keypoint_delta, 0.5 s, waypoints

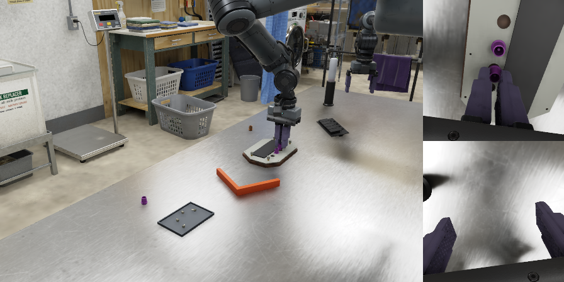R 650 427 1605, 0 100 0, 99 0 -12, 94. L 229 475 1121, -1 100 0, -82 0 58, 11. Base. Camera 513, 0 39 92, 100 0 0

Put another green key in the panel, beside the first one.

R500501500500499501500499499 L502504500509500493491500507 B500500500
